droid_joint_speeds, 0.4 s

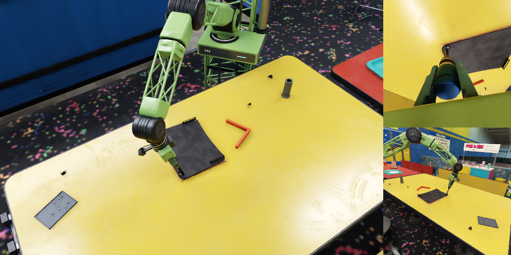R joints 0 56 69 13 69 37, 1009 56 906, -22 21 -95, -68 -73 0, 36. Torso joints 630. Base. Camera 1731 430 1971, -63 -25 -73, -34 94 -3

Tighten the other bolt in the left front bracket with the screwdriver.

[0.04, 0.07, -0.13, 0.09, 0.19, -0.06, 0.75, 0.000, 0.000, 0.000, 0.000]
